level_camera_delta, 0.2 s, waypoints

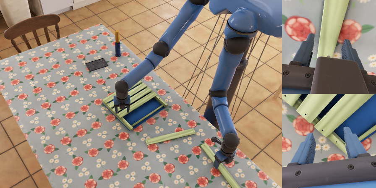R -81 1329 1082, -2 100 9, 99 1 11, 58. L 473 1382 759, 0 100 -1, -89 0 -46, 58. Base. Camera 1414, 2 74 68, 100 -2 0

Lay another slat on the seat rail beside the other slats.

R500500500 L500511502501500500500 B500500500
